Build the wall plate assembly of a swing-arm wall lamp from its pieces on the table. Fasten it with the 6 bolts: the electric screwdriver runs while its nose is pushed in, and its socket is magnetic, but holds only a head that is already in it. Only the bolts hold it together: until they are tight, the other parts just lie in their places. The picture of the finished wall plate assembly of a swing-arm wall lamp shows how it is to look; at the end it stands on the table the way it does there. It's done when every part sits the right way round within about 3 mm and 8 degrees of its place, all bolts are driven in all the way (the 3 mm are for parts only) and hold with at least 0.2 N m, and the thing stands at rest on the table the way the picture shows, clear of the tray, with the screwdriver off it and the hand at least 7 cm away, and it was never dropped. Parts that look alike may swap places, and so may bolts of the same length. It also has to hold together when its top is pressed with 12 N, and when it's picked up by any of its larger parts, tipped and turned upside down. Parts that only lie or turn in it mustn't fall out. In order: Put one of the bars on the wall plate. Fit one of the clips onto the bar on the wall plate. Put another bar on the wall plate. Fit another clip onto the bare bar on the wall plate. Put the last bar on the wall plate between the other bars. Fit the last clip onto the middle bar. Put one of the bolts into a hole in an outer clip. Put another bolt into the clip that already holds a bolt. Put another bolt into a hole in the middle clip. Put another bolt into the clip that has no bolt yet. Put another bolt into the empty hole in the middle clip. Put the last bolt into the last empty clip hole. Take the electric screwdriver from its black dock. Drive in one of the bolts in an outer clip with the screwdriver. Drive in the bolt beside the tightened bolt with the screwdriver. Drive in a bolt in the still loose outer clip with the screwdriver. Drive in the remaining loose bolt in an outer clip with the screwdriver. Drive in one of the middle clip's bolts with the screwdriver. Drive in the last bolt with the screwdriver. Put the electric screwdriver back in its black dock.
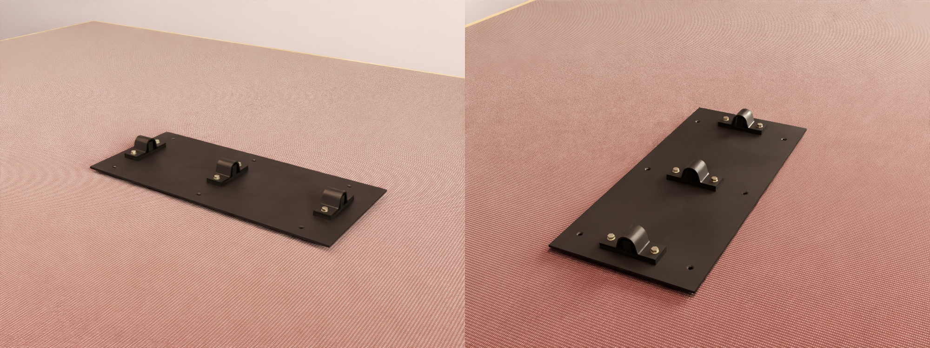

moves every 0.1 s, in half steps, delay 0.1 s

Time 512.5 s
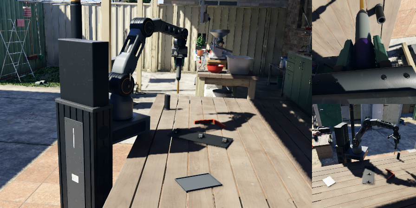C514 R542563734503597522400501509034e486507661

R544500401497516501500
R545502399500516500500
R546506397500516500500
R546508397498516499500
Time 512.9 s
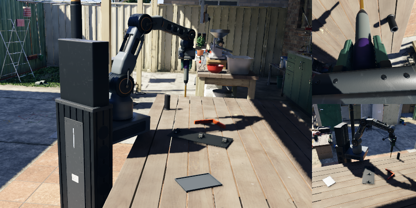C514 R551564712506597521402501520034e484503650

R547510400498516499500
R546512402500516500500
R544510401499516502500
R543510398499518502500
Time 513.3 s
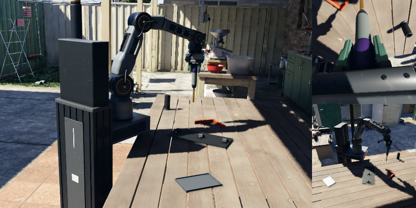C514 R561567691508598520405501532034e484501643

R543514398498518499500
R545518399498516499500
R544518401498516499500
R546518402500516500500
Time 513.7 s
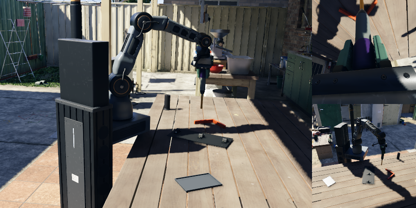C514 R571570669510598519410501544034e486501638

R543520402500516500500
R544520401500516500500
R545522403498518499500
R545524406498518499500
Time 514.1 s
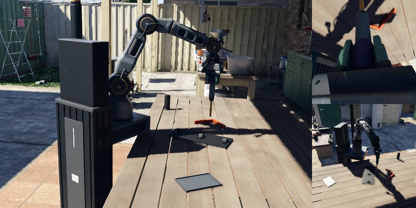C514 R580575648512598517416501554034e492503633

R544528408500518500500
R543530407500518500500
R541538413498520499500
R537544424498518499500
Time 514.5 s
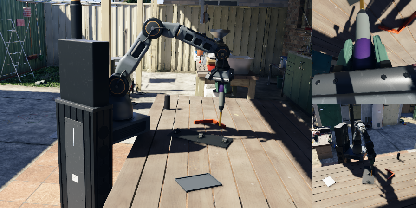C514 R589581628515598515424501565034e500507628

R525542450500512500500
R512532475500508500500
R505516491
hold
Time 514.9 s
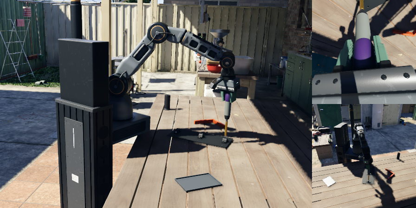C514 R594589619516598514430501571034e507512623

hold
hold
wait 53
R502506508
R508514518501500498500
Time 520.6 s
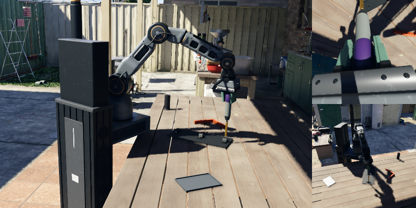C514 R594589619516598514430501571034e507512623

R508514518
R504508509
hold
R499500502
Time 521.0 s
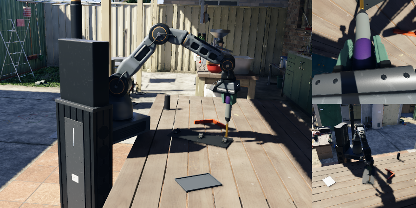C514 R595592622517598514430502571034e509513624

hold
hold
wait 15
R500500500
R498502499
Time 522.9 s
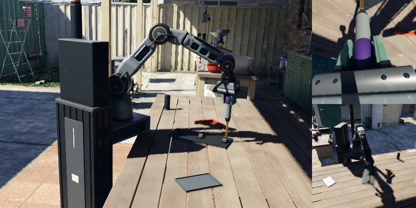C514 R595593622517598514430502571034e509513624

R498504499
R500506500
R500506500
R499506502
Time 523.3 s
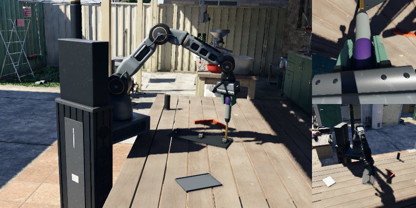C514 R595593622517598514430502571034e509513624

R499506502
hold
R499502502
hold
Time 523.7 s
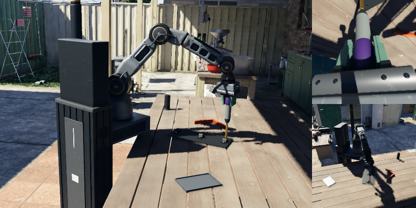C514 R595594622517597514430502571034e509513624

R501500503
R501500503
R501498503
hold
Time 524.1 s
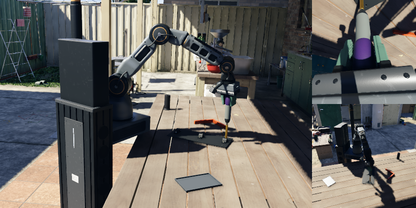C514 R595594622517597515430502571034e509513624

hold
hold
hold
hold
hold
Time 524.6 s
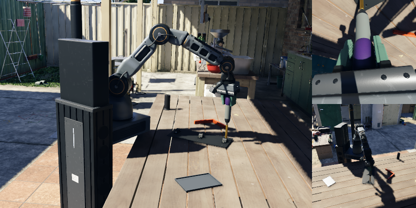C514 R595594623517598514430502571034e509513625

hold
hold
hold
hold
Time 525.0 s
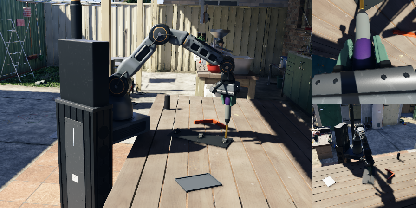C514 R595594623517598514430502571034e509513625

hold
hold
hold
hold
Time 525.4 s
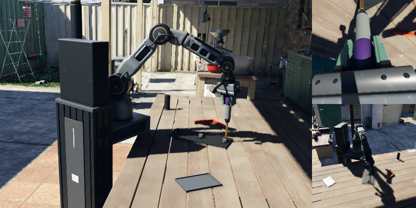C514 R595594623517598514430502571034e509513625

hold
hold
hold
hold
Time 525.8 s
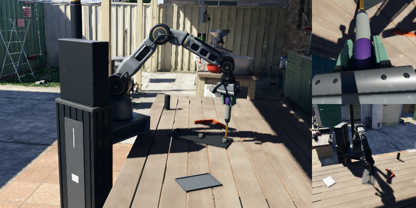C514 R595594623517598514430502571034e509513625

hold
hold
hold
hold
hold
